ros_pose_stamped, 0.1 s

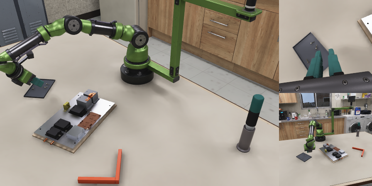R 443 -162 80, -62 -16 -77, -17 98 -7, 18. Camera 781 890 757, -54 -60 -59, -74 67 0
pose: {position: {x: 0.4426, y: -0.1622, z: 0.0795}, orientation: {x: 0.067, y: -0.938, z: 0.063, w: 0.334}}
gripper: {position: 0.0181}

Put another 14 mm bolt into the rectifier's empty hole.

pose: {position: {x: 0.4446, y: -0.1838, z: 0.0750}, orientation: {x: 0.129, y: -0.919, z: 0.113, w: 0.354}}
gripper: {position: 0.0232}
